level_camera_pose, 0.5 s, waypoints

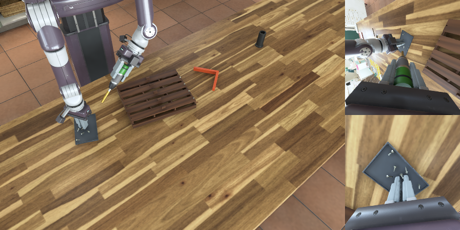R -381 1002 761, 0 100 0, -95 0 32, 9. L -215 811 867, -55 71 -44, 66 70 28, 33. Base. Camera 1022, 1 77 63, 100 -1 0
R405750440500600500405500532009 L446703467445571456566570528033 B500500500

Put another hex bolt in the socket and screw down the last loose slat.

R405751440501600500405501532006 L446703467444570456566570528001
